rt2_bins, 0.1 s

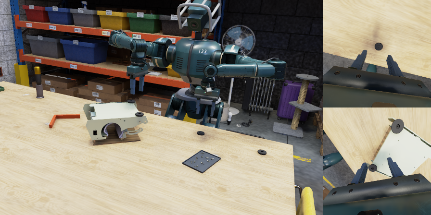R 504 -135 207, 1 0 -100, 99 -11 1, 58. L 392 179 123, -1 0 -100, 7 -100 -1, 58. Base. Camera 1584 458 579, -86 -37 -35, -41 91 6

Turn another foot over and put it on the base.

0 114 118 133 128 128 144 121 126 126 112 127 127 112 121 128 128 128
